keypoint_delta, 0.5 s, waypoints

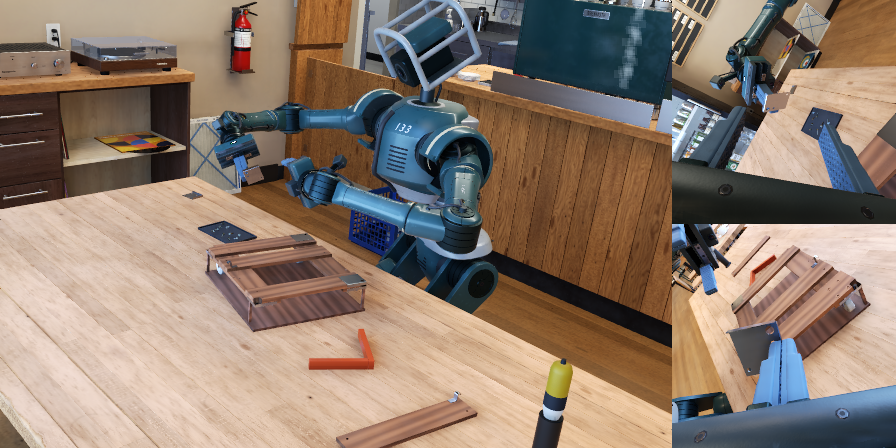R -193 599 1858, 33 43 -84, -91 39 -16, 0. L -60 543 1699, -37 20 91, 42 91 -3, 70. Base. Camera 803, 3 36 93, 100 -8 0

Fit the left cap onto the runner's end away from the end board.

R562494441511408482507416474 L495509505503448524494456485 B500500500
